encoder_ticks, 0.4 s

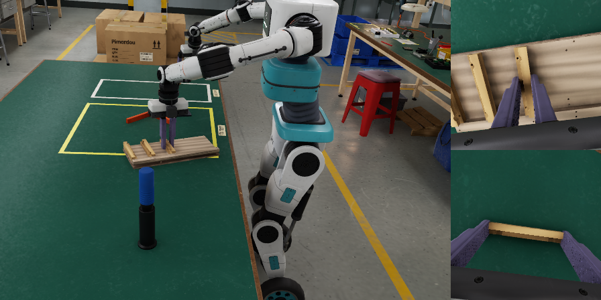R joints 67 66 -99 42 -85 52 45, 446 -715 18, 12 -24 -96, -91 -42 0, 119. L joints 80 34 -107 92 -100 68 -3, 464 163 30, 1 0 -100, -90 -43 -1, 18. Torso joints 392. Base. Camera 314 1519 724, -4 -89 -46, -100 0 7
2815,2796,918,2531,1079,2637,2562,119,2961,2431,826,3095,911,2817,2012,18,392,0,0,2048

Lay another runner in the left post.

2815,2797,918,2532,1079,2637,2562,109,2958,2433,826,3093,910,2810,2008,30,392,0,0,2048
